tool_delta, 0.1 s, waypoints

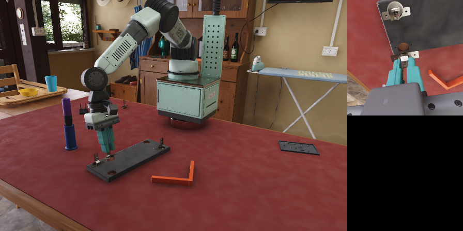R -204 375 749, 16 98 -13, 63 0 78, 12. Camera 1240, 1 33 94, 100 -2 0

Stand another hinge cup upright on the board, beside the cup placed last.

R502499510500501494488
